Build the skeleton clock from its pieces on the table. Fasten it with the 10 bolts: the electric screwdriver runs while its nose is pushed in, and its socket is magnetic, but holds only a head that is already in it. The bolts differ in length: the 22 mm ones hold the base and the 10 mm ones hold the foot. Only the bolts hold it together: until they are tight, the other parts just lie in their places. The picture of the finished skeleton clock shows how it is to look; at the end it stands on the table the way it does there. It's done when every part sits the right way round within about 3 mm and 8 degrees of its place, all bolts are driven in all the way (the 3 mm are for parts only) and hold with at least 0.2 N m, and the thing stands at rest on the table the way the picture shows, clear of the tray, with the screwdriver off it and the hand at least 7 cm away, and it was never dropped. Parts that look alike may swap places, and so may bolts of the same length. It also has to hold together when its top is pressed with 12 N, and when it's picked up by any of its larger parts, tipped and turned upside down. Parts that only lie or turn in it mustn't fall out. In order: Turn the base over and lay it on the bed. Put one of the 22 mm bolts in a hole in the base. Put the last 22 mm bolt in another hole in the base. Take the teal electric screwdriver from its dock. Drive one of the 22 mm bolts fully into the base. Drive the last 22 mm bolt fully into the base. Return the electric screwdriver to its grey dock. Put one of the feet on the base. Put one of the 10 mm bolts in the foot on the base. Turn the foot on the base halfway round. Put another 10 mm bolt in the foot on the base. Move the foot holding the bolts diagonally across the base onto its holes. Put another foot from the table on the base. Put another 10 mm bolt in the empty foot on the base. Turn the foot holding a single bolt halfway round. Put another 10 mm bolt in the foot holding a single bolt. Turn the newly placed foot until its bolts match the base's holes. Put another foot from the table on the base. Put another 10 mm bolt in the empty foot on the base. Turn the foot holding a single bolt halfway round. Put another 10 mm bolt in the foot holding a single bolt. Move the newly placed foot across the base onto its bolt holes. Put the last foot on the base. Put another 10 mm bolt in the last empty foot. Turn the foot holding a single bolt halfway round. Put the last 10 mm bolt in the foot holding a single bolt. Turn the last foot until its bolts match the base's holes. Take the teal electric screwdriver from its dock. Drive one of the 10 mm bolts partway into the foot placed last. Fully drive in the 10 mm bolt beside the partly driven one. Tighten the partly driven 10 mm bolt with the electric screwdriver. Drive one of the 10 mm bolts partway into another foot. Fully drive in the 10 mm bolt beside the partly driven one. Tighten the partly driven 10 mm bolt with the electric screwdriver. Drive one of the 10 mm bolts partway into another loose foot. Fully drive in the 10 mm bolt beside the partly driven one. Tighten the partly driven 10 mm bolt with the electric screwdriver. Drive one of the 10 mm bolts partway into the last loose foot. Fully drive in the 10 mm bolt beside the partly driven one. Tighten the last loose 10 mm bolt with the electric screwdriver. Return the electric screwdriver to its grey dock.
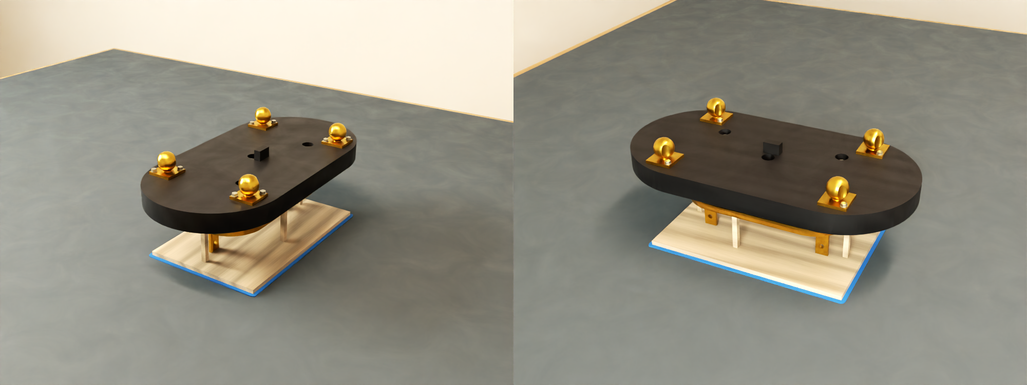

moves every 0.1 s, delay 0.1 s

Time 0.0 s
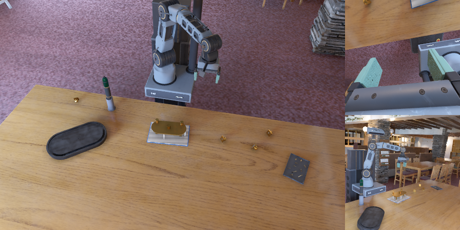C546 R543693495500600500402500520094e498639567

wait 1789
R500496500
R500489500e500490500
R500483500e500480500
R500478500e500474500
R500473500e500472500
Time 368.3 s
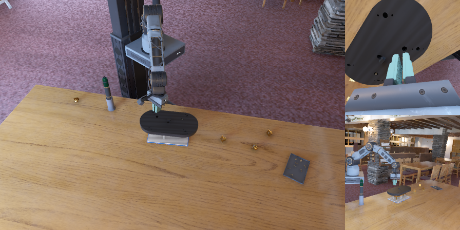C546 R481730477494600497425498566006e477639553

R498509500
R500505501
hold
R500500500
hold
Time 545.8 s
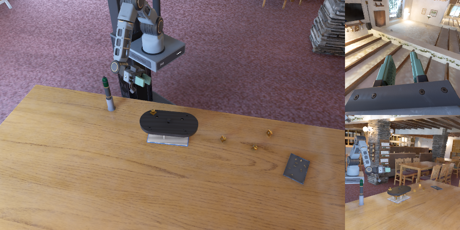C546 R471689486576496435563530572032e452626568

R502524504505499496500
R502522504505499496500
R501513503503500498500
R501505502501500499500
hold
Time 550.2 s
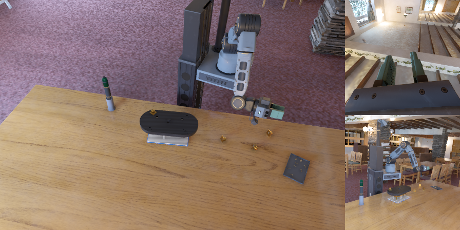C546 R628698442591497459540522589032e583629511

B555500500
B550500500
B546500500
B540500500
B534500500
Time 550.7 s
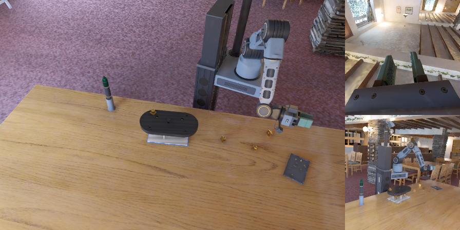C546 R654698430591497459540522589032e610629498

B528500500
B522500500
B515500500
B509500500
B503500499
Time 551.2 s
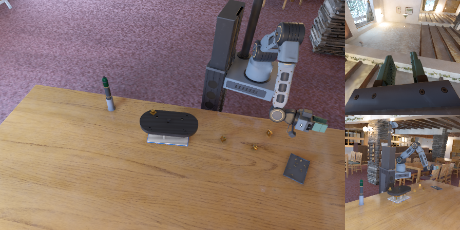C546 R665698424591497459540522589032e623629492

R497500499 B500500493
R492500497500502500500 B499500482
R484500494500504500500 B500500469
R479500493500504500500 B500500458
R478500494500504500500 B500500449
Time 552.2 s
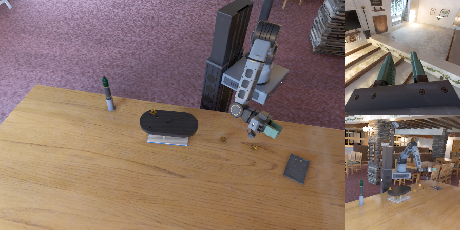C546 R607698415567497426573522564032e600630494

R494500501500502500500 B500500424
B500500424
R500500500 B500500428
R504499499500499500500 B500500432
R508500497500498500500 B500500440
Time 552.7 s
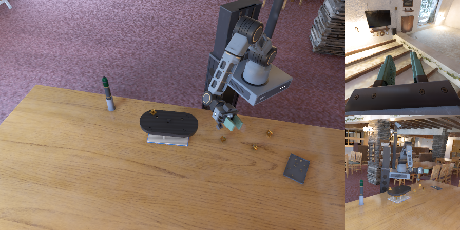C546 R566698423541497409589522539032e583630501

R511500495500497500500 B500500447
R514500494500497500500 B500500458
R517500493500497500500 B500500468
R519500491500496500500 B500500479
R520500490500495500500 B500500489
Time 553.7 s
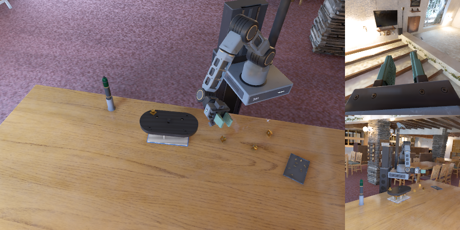C546 R559698426536497407591522535032e577629504

hold
hold
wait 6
R500503500
R500510500e500510500
R500518500e501519501
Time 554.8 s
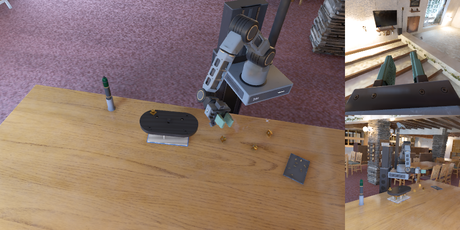C546 R560698426537497407591522535032e578629503

R500522500e501523501
R500523500e501524501
R500521500e501522501
R500515500
hold
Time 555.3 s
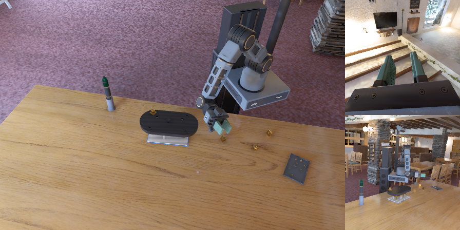C546 R560710426537497407591522535032e578641503

hold
hold
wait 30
R501500499
R505502498500499503500
R511504495500497507503
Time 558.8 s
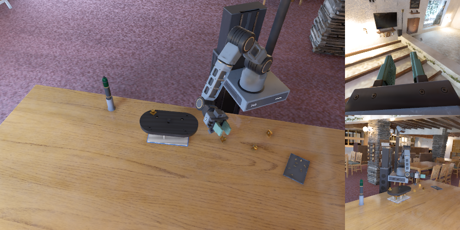C546 R560712426536497407591522535032e577642503

R520508491499494513500
R528512487498491520497
R535515485498488525500
R539515485496486527496
R540516487494485527496
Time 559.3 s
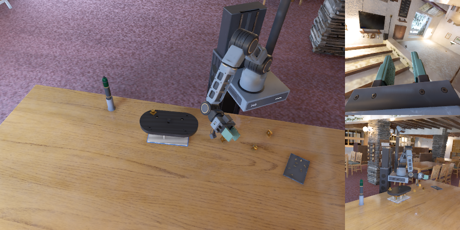C546 R572717420548508413575548546033e581643498

R538517489494485527496
R538516492493485526500
R538515493492484526500
R537515494491483525500
R535515496490482524497
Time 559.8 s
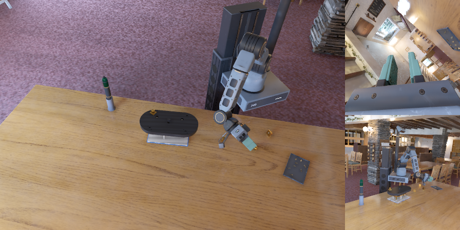C546 R594726414563527427525582552025e589643492

R535515497489481524500
R533514497489481522500
R532513499488481521500
R531513500487481521497
R531512501487480521507
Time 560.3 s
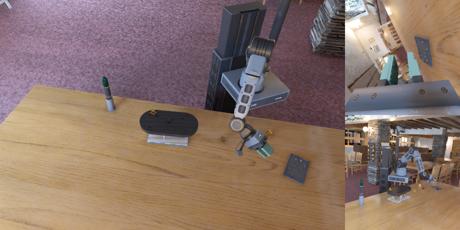C546 R613734412571543444470590531022e598644486

R530511501487479520500
R528510502486479519500
R528511503486479518497
R527511503486479517507
R527511503485478517505
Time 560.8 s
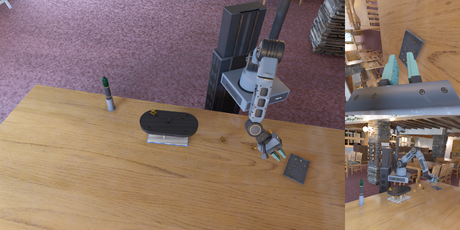C546 R630740413570558459433574489019e607644483

R526509503485478516500
R525508503485477516500
R525508503485477515500
R525508503485477515497
R525508504485476515500
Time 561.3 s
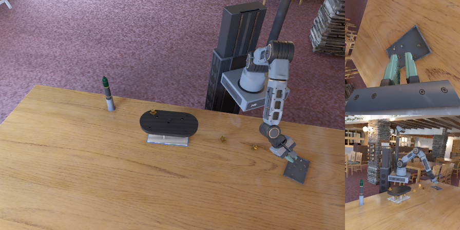C546 R644746414566569471430541441014e616645481

R523507504485476513500
R522507503485477512500
R520509503487480511500
R514514503492486508500
R506518501496493503503
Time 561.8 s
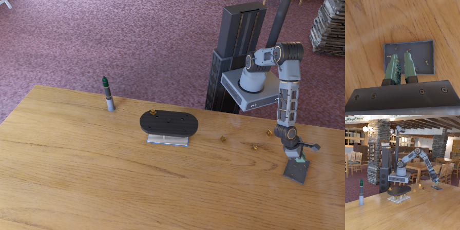C546 R657750416558578477459504409011e624645481

R501515500
R500509500
R500504500
R500501500500500500496
hold
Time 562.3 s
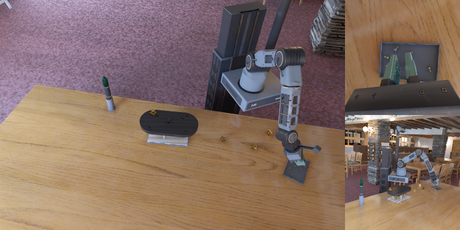C546 R659757416557579478464500407014e626649477

hold
R500500500500500500506
hold
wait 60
R499502500
R499505500
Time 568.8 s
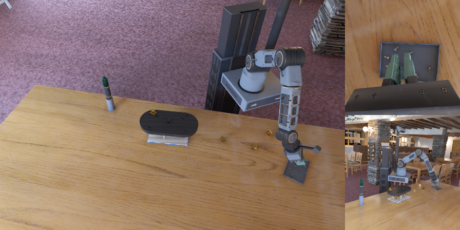C546 R659757416557579478464500407010e626649478

R498509500
R497512501500499501500
R497511501
R498509500
R498505500
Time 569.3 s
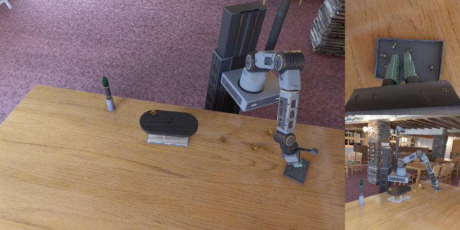C546 R658762417557579479465500406010e625652475

R499502500
hold
hold
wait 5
R500502500
R500503500
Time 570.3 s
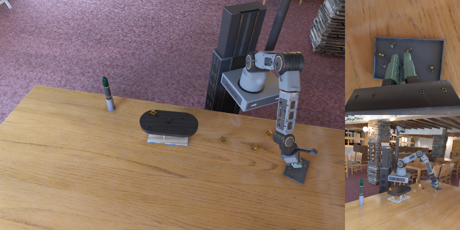C546 R657763417557579479465500406010e625653475

R500504500
R500504500500499499500
R500503500
R500500500500500500500
hold
hold
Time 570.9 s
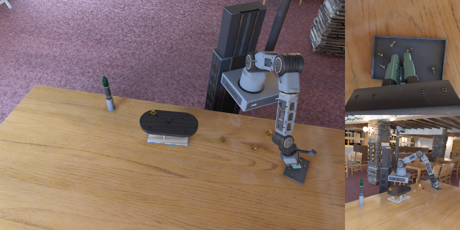C546 R657765417558579479466500406010e625654474

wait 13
R500500500500500500497
hold
hold
R500500500500500500507
hold
R500500500500500500497
hold
hold
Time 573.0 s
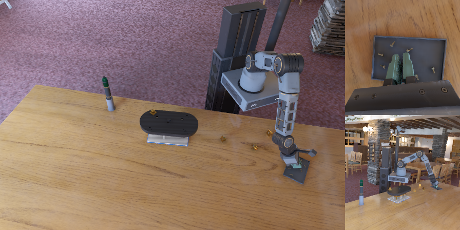C546 R658765417558579479466500406007e625654474

R500500500500500500507
hold
hold
R500500500500500500507
hold
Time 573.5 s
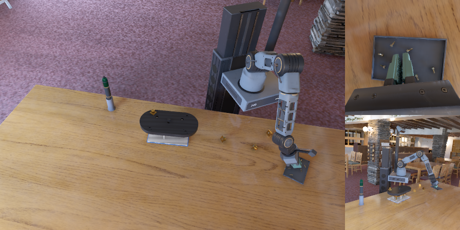C546 R658765417558579479466500406006e625654474

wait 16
R500500500500500500490
R500497500
R500494500
R497488499501502500500
R492483496502504499500
R479483489505511496500
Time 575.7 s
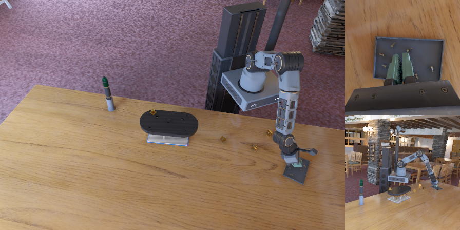C546 R657762416557579479465500406006e625652475

R464488482509520494500
R453490478512526492500
R450491480512526491500
R449491483512526491500
R449491486512526491500
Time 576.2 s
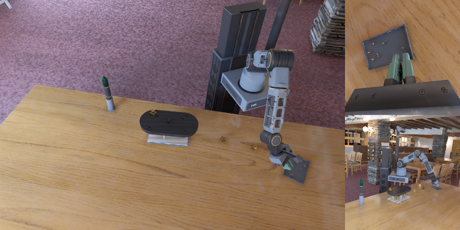C546 R637755408557576471435521427006e614651476

R449490488511525491500
R447490490511525491500
R445490493511525491500
R446491496511524491500
R447491499511524490500
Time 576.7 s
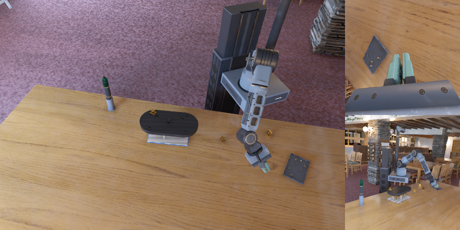C546 R607749402554574460416546472006e599652479

R447491501510524490500
R448491504510523490500
R448492507510523490500
R447493510510524489500
R448493512509523489500
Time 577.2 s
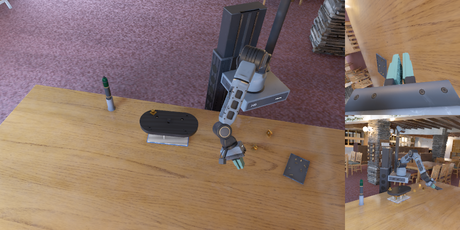C546 R577744404548573451426563521006e587653484

R450492514509522489500
R449491517509523489500
R450492519508523489500
R451493522508522488500
R453494524508522489500
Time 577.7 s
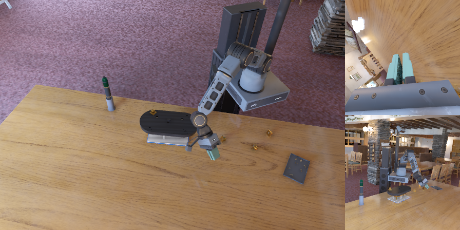C546 R549740413541572443459570559006e575654491

R454494526508522489500
R455493528508522488500
R455493530508522488500
R457493532507522488500
R458493535507522488500
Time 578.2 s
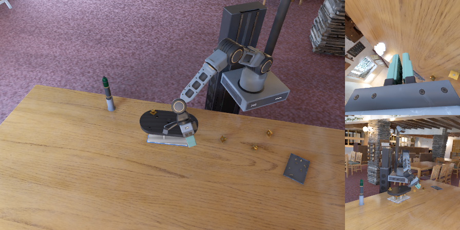C546 R523736428532572439505563577006e566656501

R461493536506522488500
R462493537506522488500
R463492540506522488500
R466492541506522487500
R468492542505521487500
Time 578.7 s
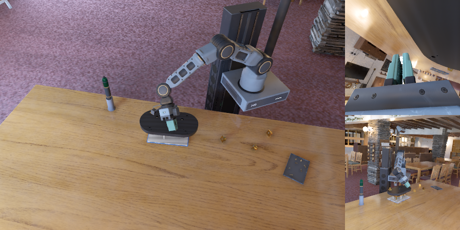C546 R501732449523573436551547572006e559656512

R469493544505521488500
R470494546505522488500
R473494546505522488500
R474494547504522487500
R475495548504522487500
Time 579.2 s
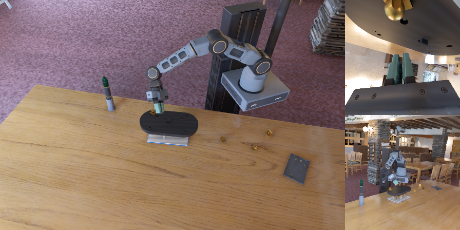C546 R484728474513575435586524546006e554657524

R480498544504521488500
R485501538503518490500
R491508524502512494500
R496516509501506497500
R500517499
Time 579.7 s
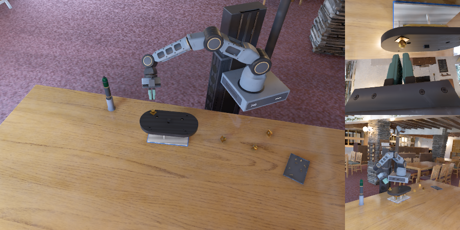C546 R475728496506576436599504514006e551660534

R500511498
R500506498
hold
R501500500
hold
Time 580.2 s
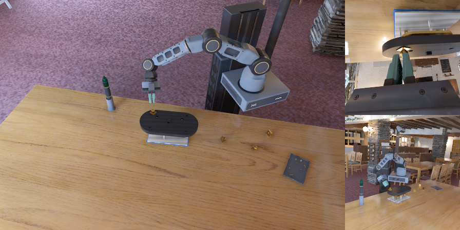C546 R475734495506577436599503512006e550662534

hold
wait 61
R500503498500500499500
R500507496
R501513494500500498500
R502516493501500497500
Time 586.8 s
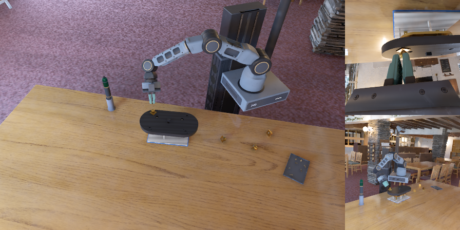C546 R475735495507577436599502512006e549663533

R501515494501500497500
R500510495500500498500
R501505498
hold
R500500500
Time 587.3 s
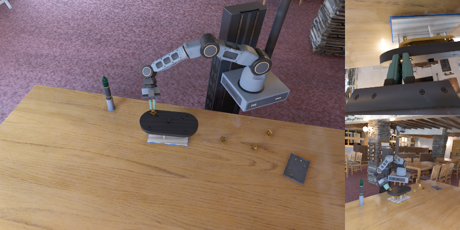C546 R475742492510577436599497512006e547668532

hold
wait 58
R500501500
R500503500
R500503500500501501500
R500503500
